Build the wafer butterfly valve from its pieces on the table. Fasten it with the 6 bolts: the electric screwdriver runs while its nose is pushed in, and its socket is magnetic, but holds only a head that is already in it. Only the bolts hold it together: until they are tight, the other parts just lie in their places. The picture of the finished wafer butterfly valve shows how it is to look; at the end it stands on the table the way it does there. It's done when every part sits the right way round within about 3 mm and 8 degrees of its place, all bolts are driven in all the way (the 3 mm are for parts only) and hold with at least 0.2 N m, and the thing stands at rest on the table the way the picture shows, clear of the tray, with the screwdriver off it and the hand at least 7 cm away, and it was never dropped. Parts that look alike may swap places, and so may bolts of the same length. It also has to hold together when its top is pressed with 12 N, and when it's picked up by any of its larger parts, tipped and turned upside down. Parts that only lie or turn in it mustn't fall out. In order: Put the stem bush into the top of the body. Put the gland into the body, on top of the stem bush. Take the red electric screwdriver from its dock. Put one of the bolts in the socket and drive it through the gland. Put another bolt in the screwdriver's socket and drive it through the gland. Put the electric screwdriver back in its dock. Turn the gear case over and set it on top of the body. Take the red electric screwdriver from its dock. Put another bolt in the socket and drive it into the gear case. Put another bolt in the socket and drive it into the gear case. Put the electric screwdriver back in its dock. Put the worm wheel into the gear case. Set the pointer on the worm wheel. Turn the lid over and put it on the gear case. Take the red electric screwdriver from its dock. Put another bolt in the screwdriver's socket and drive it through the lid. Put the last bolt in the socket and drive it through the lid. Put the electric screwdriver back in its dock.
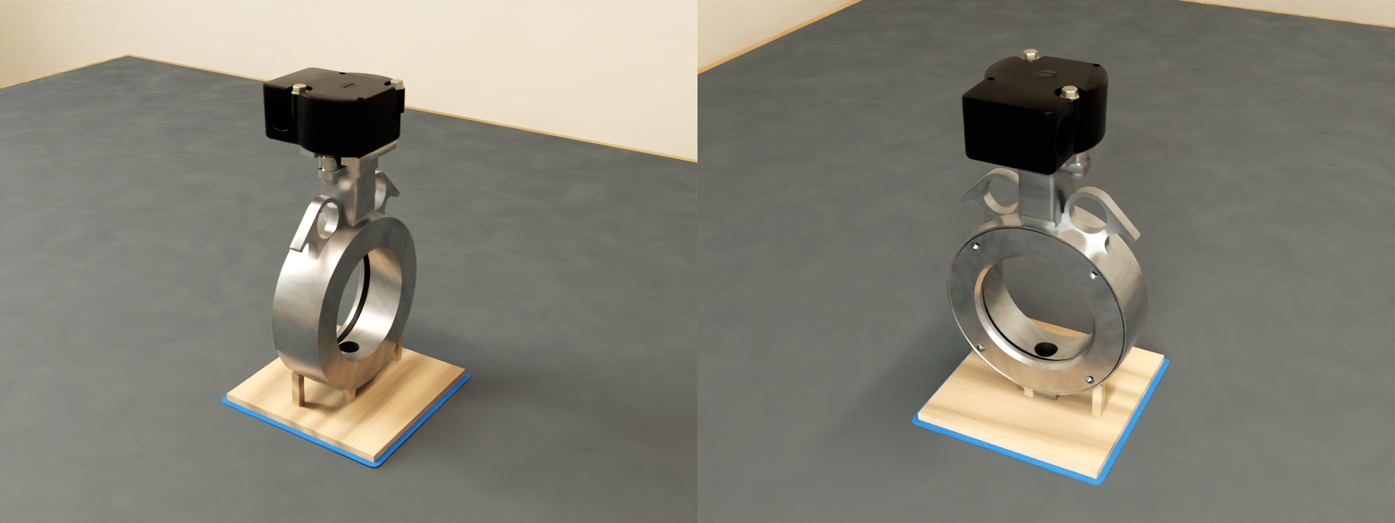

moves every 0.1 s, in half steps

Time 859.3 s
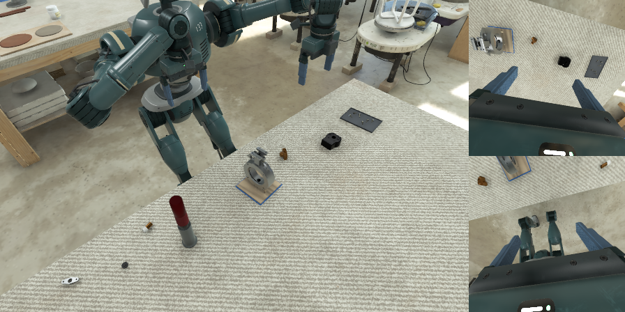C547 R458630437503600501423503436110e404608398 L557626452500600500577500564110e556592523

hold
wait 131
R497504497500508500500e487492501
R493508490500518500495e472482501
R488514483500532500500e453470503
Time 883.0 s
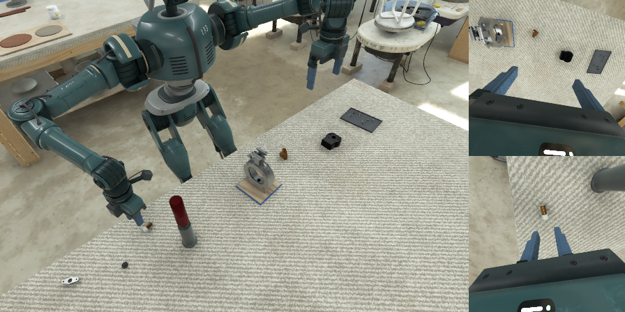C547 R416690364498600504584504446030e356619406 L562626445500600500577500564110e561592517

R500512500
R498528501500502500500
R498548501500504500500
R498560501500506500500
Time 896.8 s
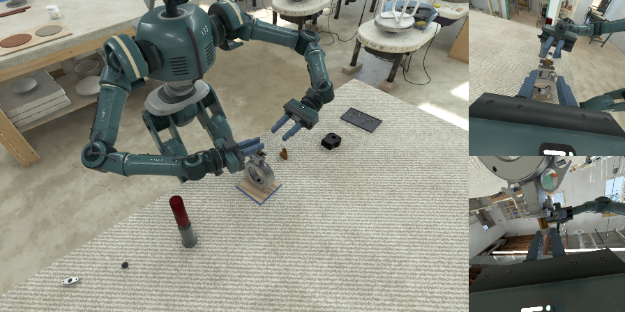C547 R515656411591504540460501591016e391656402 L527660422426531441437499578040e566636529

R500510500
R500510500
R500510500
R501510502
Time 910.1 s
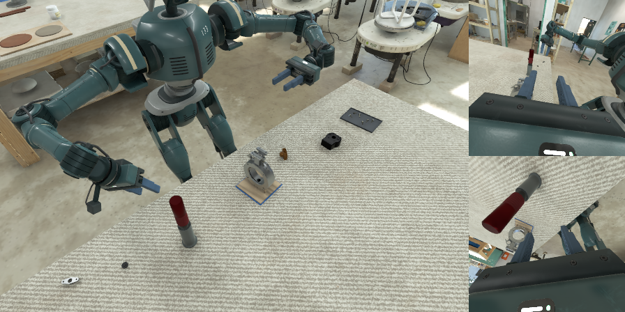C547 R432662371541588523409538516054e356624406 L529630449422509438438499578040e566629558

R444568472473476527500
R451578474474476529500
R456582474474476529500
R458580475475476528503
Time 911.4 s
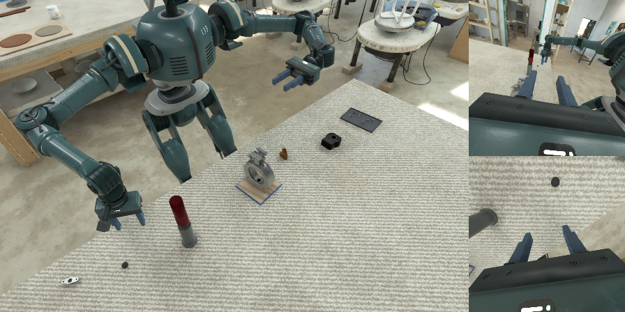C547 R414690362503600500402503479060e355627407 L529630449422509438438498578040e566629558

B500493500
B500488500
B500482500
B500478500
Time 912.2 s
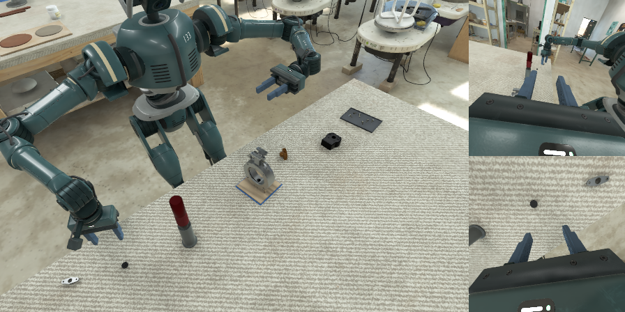C547 R399690350503600500402503479060e342627396 L514630436422509438438498578040e552629547

B500465500
B500465501
B500465501
B500466500
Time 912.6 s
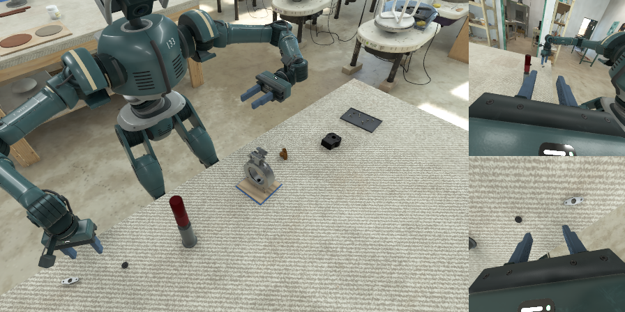C547 R387690340503600500402503479060e330627386 L501630427422509438437498578040e540629537

B500467500
B500469500
B500473500
B500477500
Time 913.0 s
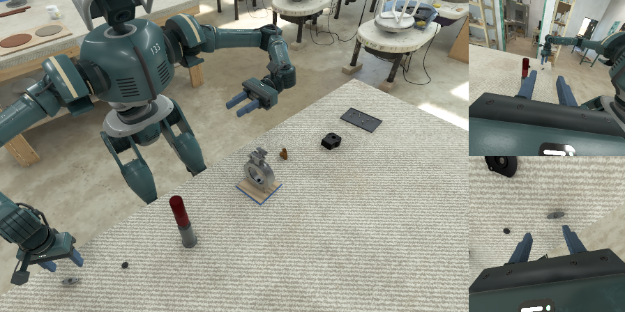C547 R376690331503600500402503479060e319627377 L491630418422510438437498578040e529629528

L503500501 B500481501
B500485501
B500490500
B500495500
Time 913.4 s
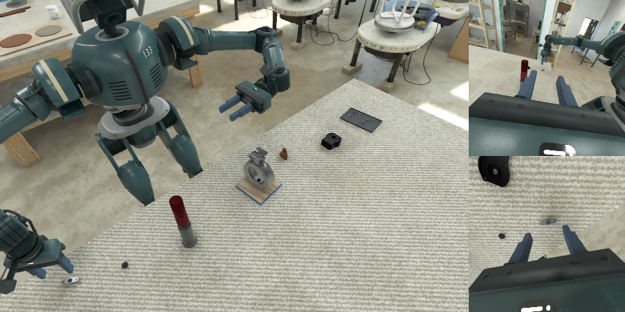C547 R372690328503600500402503479060e314627372 L487630415422510438437498578040e524629524

hold
hold
hold
hold
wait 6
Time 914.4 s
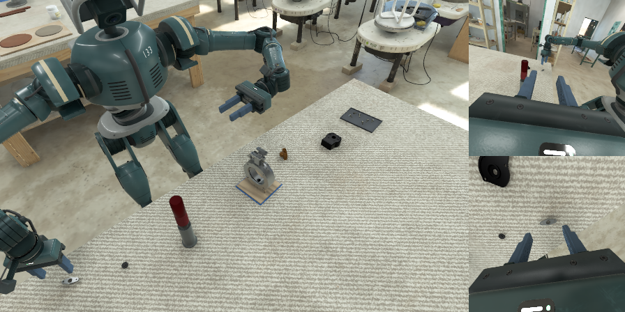C547 R372690328503600500402503479060e313627372 L487630415422509438437498578040e523629524

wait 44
R500504500
R498514501
R499528503500502500500
R497544503500504500500
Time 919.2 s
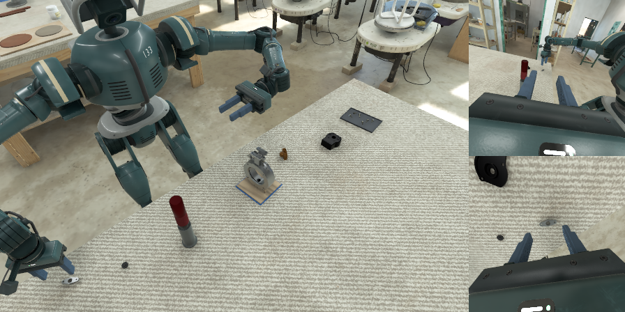C547 R372693328503600500402503480060e313628372 L487630415422509438437498578040e523629524

R497556503500504500500
R497560503500504500500
R497552503
R497540503
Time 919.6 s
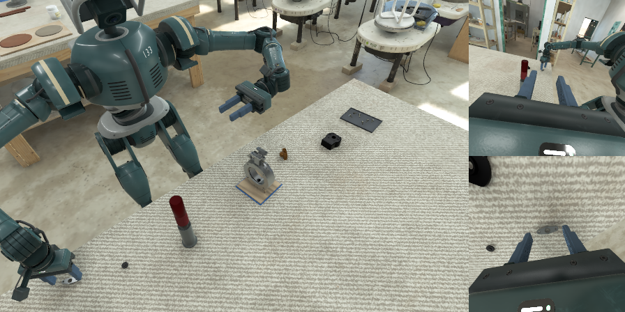C547 R371705329503600500402503482060e314631372 L487630415422509438437498578040e523629524

R499528503
R500516500
hold
R500502500
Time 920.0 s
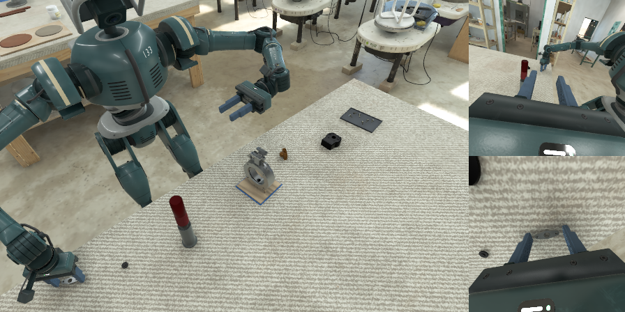C547 R371710329503600500402503482060e315632372 L487630415422509438437498578040e523629524

R500500500500502500491
hold
hold
R502500499500500500491
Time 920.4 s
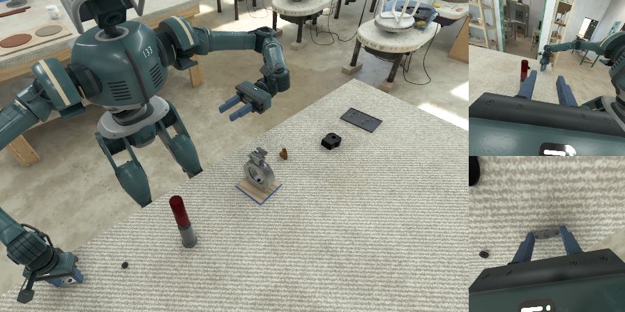C547 R371710329503600500401503483051e315632372 L487630415422509438437498578040e523629524

hold
R500500500500500500491
hold
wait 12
R500494500 L504504498
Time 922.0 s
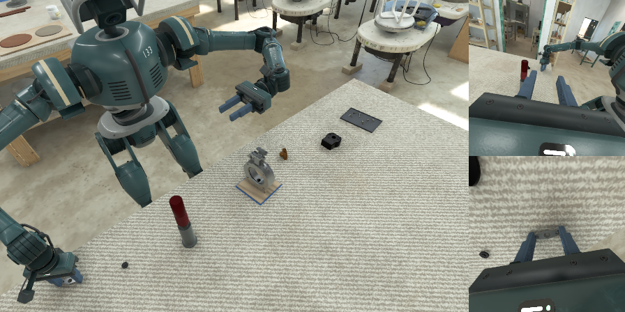C547 R371710329503600500401503483047e315632372 L487630415422509438437498578040e523629524

R501486497 L511512495503500497500
R504470498 L523524492504500494500
R506450504499502498500 L537538490507500490500
R516432511499506498500 L548552485510500489500
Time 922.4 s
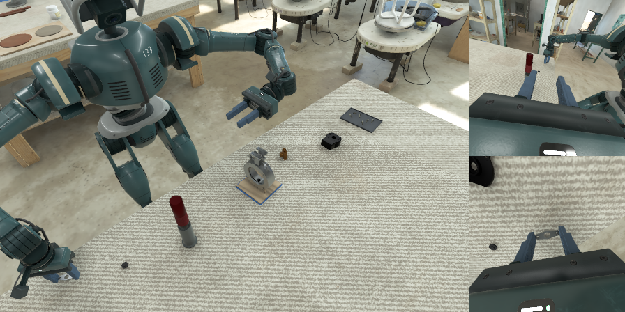C547 R372701329504600499401503485047e314630372 L493637413423516438437499578040e524629522

R530424519501510497500 L553556481510500489500
R542424525502514495500 L554558478510500487500
R547424527502516495500 L552556479510500487500
R550426528502516495500 L545546482508500488500
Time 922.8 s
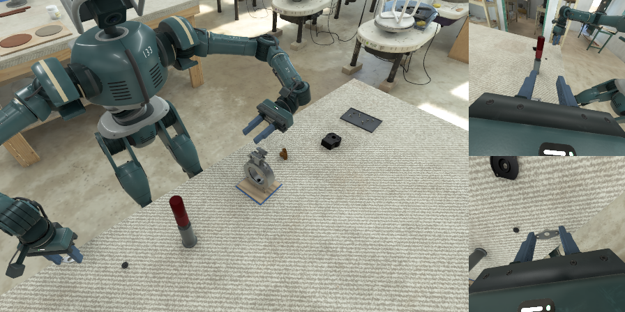C547 R382684335507600499400507495047e314627372 L505650408425528440437499578040e525632514

R551430530499516494500 L530532489507498490500
R553438531499516494500 L517518495505498496500
R561454534499516494500
R571472536500516496500 L502502499
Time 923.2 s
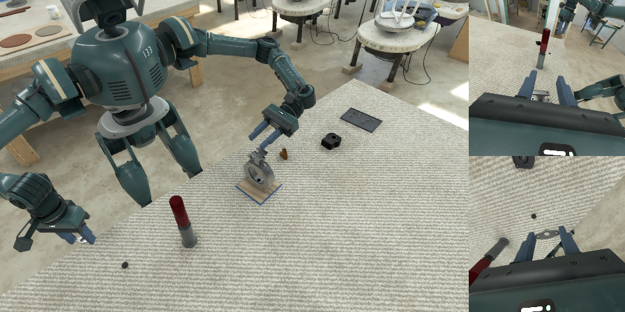C547 R395672342511599497401511508047e320628368 L508653407426531440437498578040e525632511

R582486542500516496500e553510472
R588492546499516494500
R587494549499516494500
R585494548499516494500
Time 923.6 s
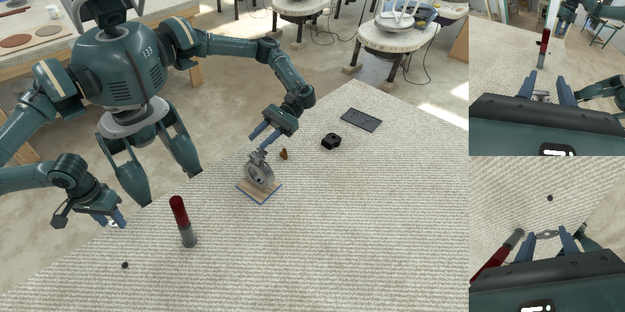C547 R414670352514599495403515520047e333631362 L508653407426531440437498577040e525632511

R584494546499516494500
R585494548499516494500
R585494548498516495500
R585494548498516495500
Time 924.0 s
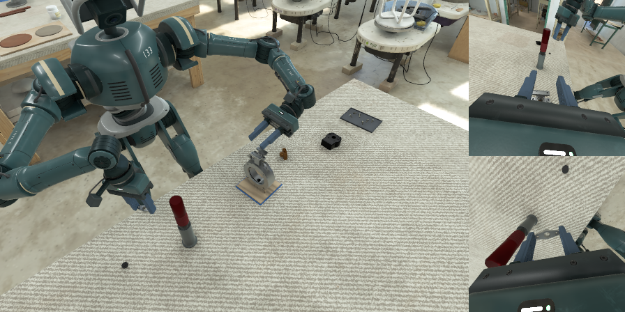C547 R433668363517598492407519532047e350634358 L508653407426531440437498577040e525632511

R586492545498516495500
R586492545498516495500
R588494546499516494500
R588496546498516495500
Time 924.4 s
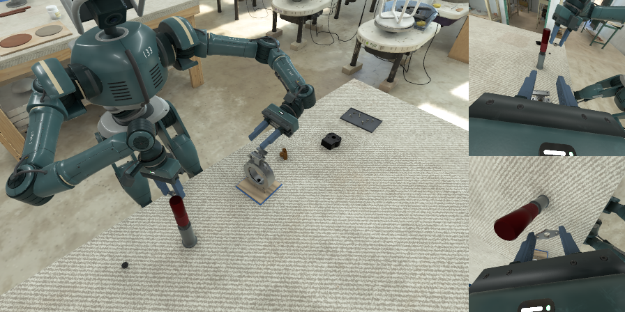C547 R453667373519597488413523543047e371635359 L508653407426531440437498577040e525632511

R586494545498516495500
R583492544498516495500
R580494543498516495500
R580492543498516495500
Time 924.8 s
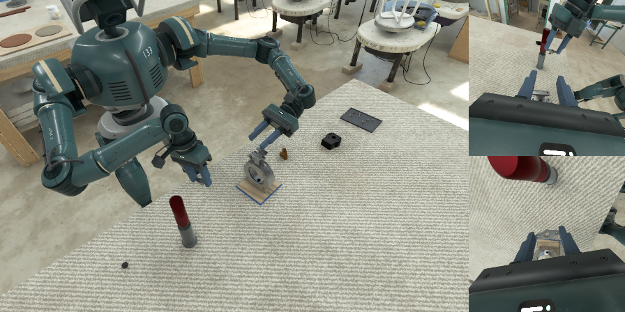C547 R472666382521596484419526553047e390633364 L508653407426531440437498577040e525632511

R581486545498516495500
R579478546496516495500
R575474546496516495500
R564476540498514495500
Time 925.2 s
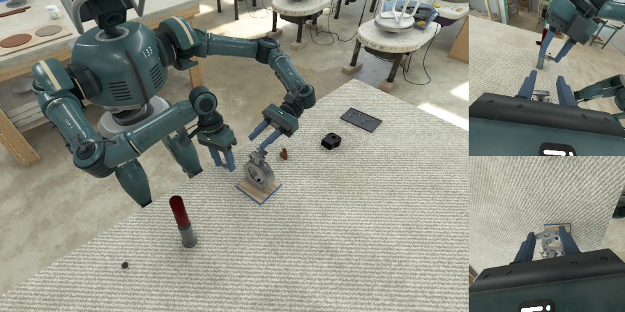C547 R489661392521595478428530562047e408628374 L508653407426531440437498577040e525632511

R548482529498510496500
R527490516499506498500e527496525
R510496509499502498500
R503500501
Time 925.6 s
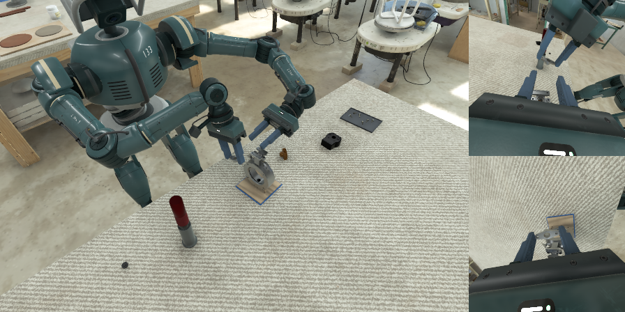C547 R494659396522595477431532565047e415626380 L508653407426531440437498577040e525632511

hold
hold
L500500500
B500502500
B500508500
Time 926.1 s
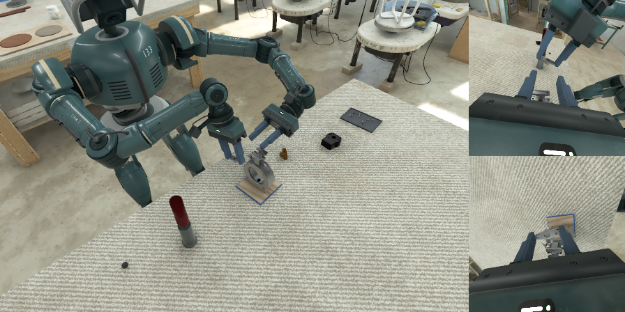C547 R495659396522595477431532565047e415626380 L508653407426531440437498577040e525632511

B500515499
B500522499
B500527499
B500531499
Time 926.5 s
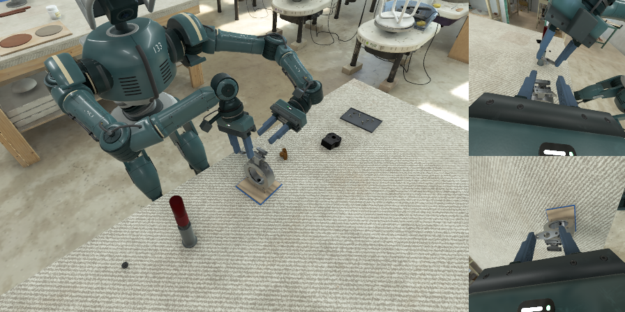C547 R502659402522595477431532565047e422626386 L516653414426531441437498578040e532632516

B500531499
B500529500
B500524500
B500518499
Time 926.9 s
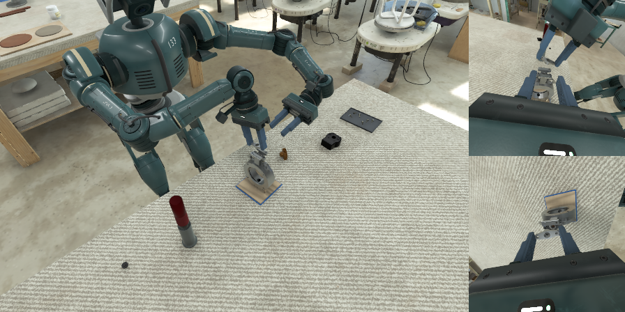C547 R512659410521595477431532565047e432626394 L526653421426531441437498578040e542632524

B500511499
hold
hold
hold
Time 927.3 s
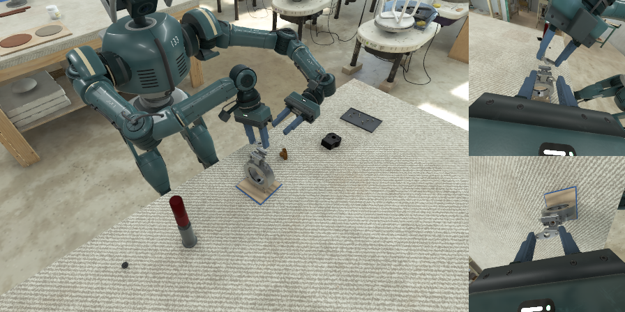C547 R513659410522595477431532565047e434626395 L527653422426531441437498578040e544632526

hold
hold
hold
hold
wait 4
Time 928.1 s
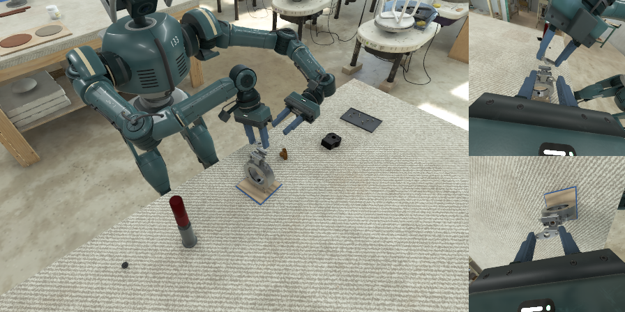C547 R513659410522595477431532565047e434626395 L527653422426531441437498578040e544632526

R500504500 L500504500
R500510500 L498510501
R500520500 L497518499
R498526501 L497524499
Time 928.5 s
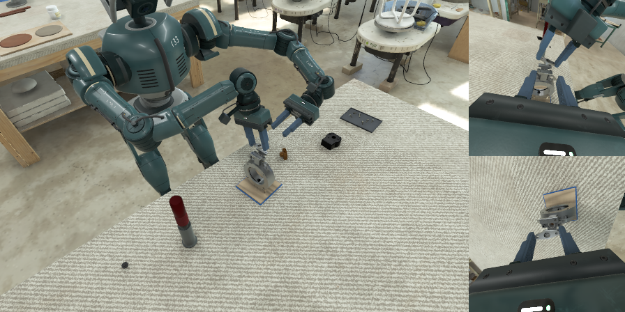C547 R513662411521595477431532565047e433628395 L527656422426531441437498578040e544633526

R498524501 L500524500
R500518500 L500518500
R500510500
L500502500
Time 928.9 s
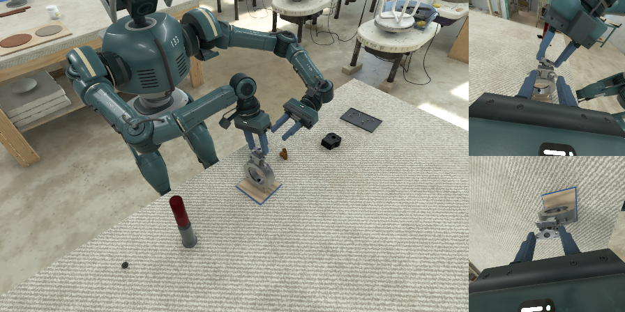C547 R513666411522595477431532565047e433630395 L527659422426531441437498578040e544634525

hold
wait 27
R499500498499500498500
R499502498
R500504500
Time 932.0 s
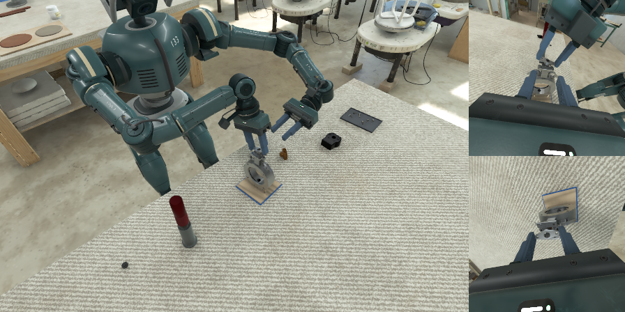C547 R513666410522595476431533565047e432630395 L527659422426531441437498578040e544634525

R500506500500502500500
R500508500
R500508500
R500506500
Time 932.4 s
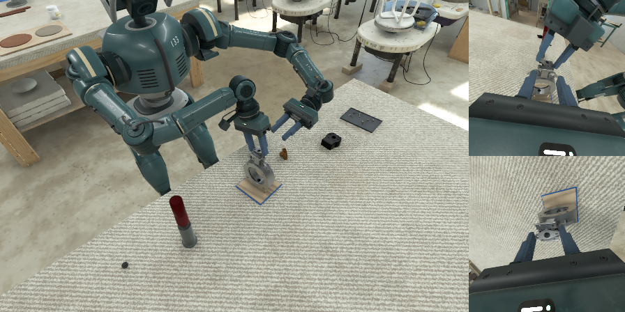C547 R513667410522595476432533565047e432631395 L527659422426531441437498578040e544634525

R500506500501500502500
R500506500505500507500
R500506500511500510500
R501508497514500511500
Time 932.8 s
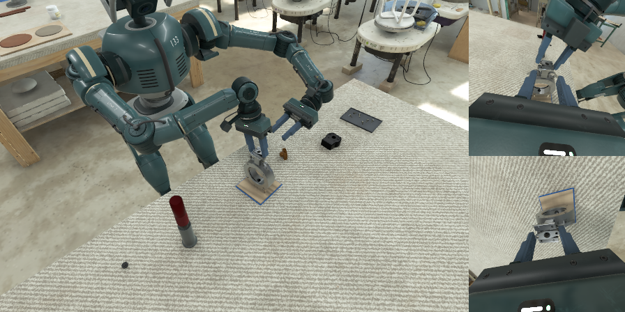C547 R513668410518596480430526567047e433631396 L527659422426531441437498578040e544634525

R501508497512500512500
R501504497509500511500
R502504499508500508500
R500502500507500506500
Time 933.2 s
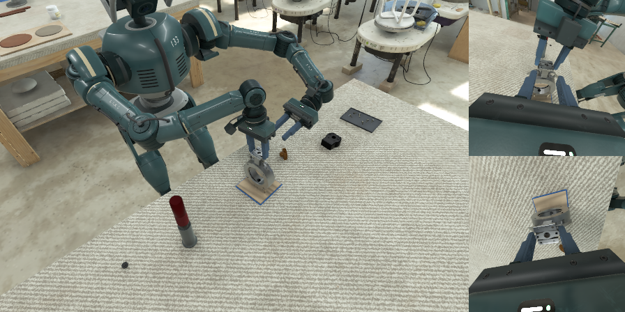C547 R513669410509599489429515568047e436630398 L527659422426531441437498578040e544634525

R498502501504500505500
R499502503504500505500
R499502503505500507500
R499502503505500507500
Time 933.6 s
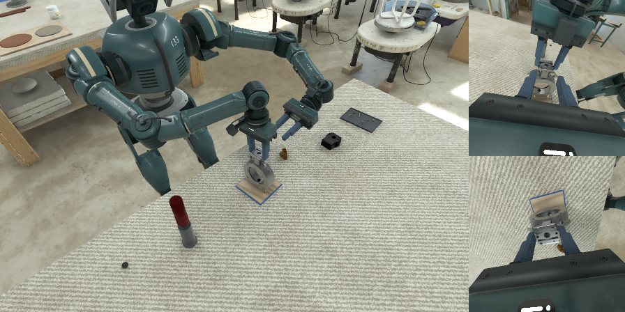C547 R512670411505600493428509569047e437629400 L527659422426531441437498578040e544634525

R501502502504500505500
R501504502506498504500
R500504500506498504500
hold
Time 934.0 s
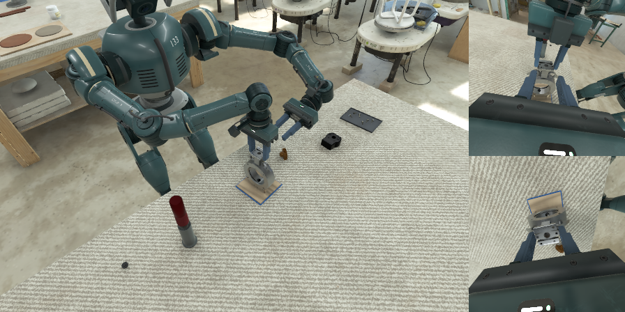C547 R513670411502600496427504569047e438629401 L527659422426531441437498578040e544634525

hold
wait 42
R501504502501500502514
R501504502501500502511 L503500503
L508498508
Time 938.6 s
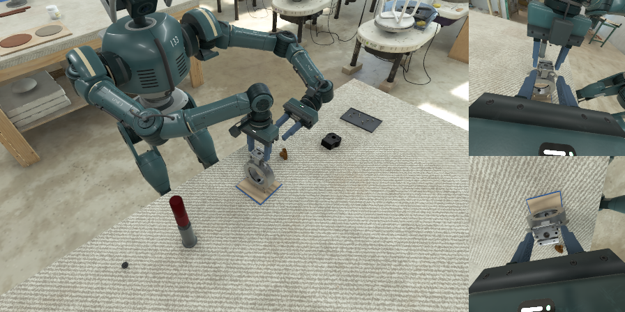C547 R513670411501600497427503569058e439629401 L527659422426531441437498578040e544634526

R499494498 L508486512498500501500
R499486498 L501474517497500503500
R498474496e499476494 L481460517494500507500
R494462496498500501500 L458448514491500510500
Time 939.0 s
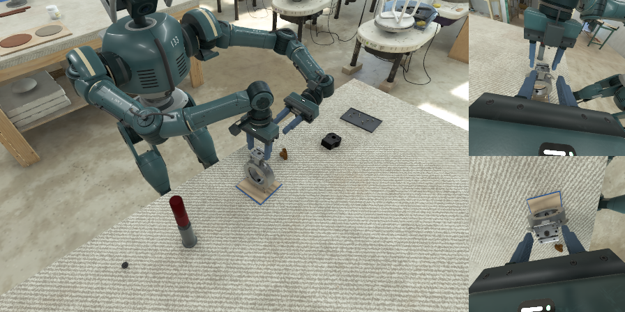C547 R513667410501600497427503569058e439626401 L526654425425528440437499578040e544633530

R477452484496496502500e486462478 L447438513490500511500
R461450471493490503504e468454462 L443434514490500513500e498482529
R444454457491486504500e454446450 L442432513490500513500
R433456449489482505500e442436447 L441434511490500511500e496488521
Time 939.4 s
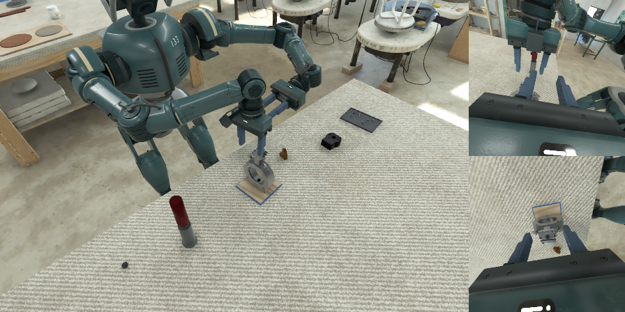C547 R504657404500600492423505563062e432616393 L514639428423516438437499578040e543629537

R427466445489482505500e434442450 L451448509493500510500
R427478445490482507500e433452458 L468464507497502508500
R427484443490482507500 L483476505495502504500
R424492442489482505503 L492492501
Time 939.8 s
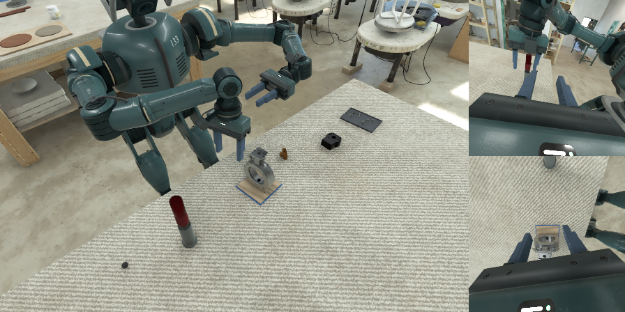C547 R488651392498599483414507551062e417606383 L506630430422510438438499578040e543629539

R423496440489482505500
R424496442489482505497
R422498443490482507500
R423498440489484505500
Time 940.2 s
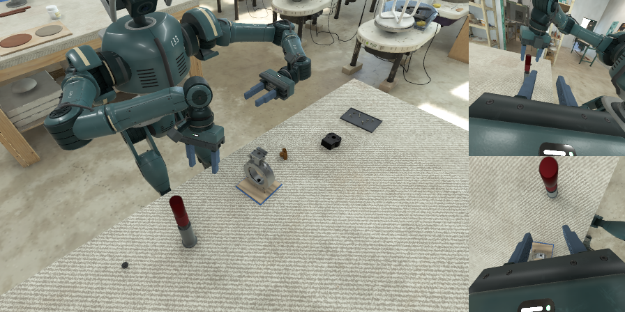C547 R470650379498597474408508538061e400605376 L506630430422509438438499578040e543629539

R424498442489482505500
R425498444489482505500
R422498443489482505500
R423498440491482504500
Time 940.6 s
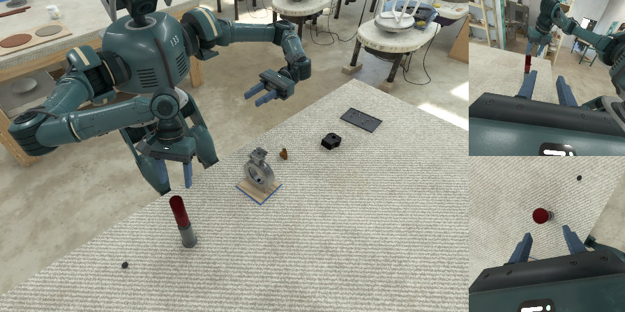C547 R453650366499594466403508524061e381606373 L506630430422509438438499578040e543629539

R423498440491482504500
R422498443491482504505
R425496444491482504500
R427496443491482504500
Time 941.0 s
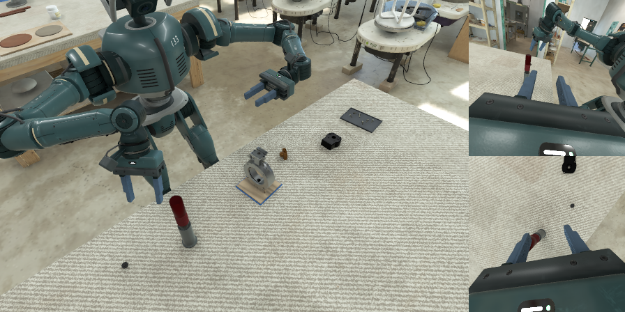C547 R436650353502592460401506509066e362608374 L506630430422509438438499578040e543629539

R427498445491482504500
R425500444490482502500
R424498446492482501500
R424496446493480503500
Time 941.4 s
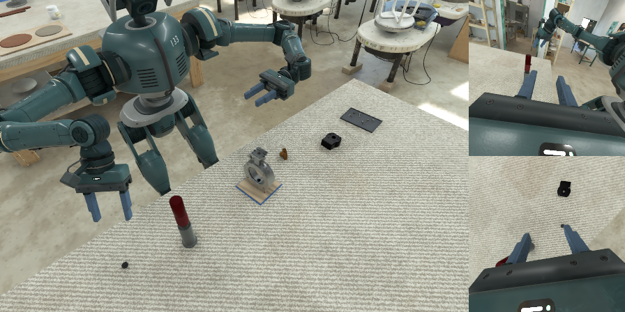C547 R419649341507589455400505494066e344611380 L506630430422509438438499578040e543629539

R426494446493480503500
R427492445492482501500
R438490453494486501500
R458492469496490502500
